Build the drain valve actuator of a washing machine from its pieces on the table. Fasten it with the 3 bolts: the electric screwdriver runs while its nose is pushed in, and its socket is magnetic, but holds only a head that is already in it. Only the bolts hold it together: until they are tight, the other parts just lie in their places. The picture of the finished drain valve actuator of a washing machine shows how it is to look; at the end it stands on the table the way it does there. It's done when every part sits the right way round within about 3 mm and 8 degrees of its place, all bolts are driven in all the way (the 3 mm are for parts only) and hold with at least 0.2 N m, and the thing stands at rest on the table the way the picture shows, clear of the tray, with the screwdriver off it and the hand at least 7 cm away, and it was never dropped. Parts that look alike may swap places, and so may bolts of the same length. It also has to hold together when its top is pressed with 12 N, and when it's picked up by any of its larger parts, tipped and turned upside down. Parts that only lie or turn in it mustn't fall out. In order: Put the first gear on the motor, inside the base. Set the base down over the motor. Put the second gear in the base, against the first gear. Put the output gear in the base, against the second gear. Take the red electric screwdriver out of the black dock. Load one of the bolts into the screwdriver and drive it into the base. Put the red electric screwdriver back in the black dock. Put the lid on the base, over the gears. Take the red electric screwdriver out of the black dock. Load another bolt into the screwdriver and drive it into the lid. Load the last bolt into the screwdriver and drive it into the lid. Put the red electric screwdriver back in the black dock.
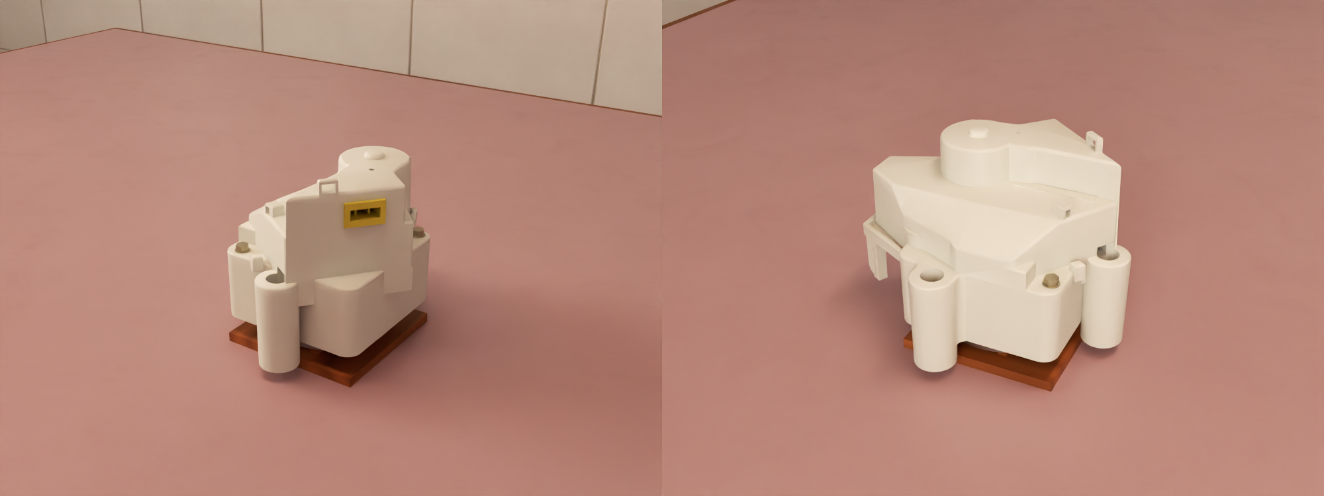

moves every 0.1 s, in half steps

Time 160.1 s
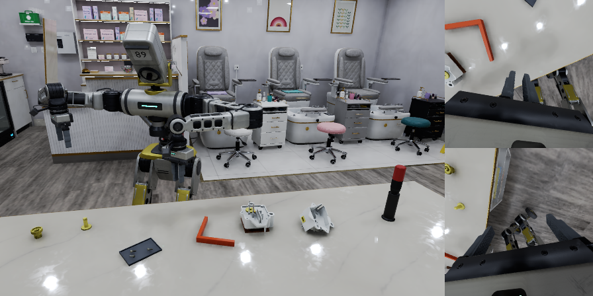C520 R334602534500600500435500576109e294564591 L459622489500600500414500551016e527566513

R514500478500492500500 L527498512500492500500 B523499471
R521498468499488502500 L539500516500488500500 B510500487
R525498466499488502500 L542500518500488500500
R523498469500490500500 L540500515500490500500
R516500479500492500500 L525500509500492500500
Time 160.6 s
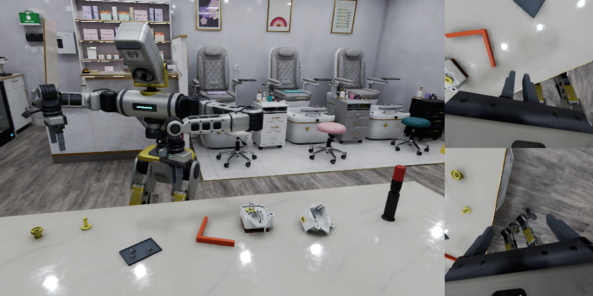C520 R335601525500600500432500573109e293564581 L461622485500600500412500548016e529566510

R506502489 L510500503
hold
hold
hold
L500500500
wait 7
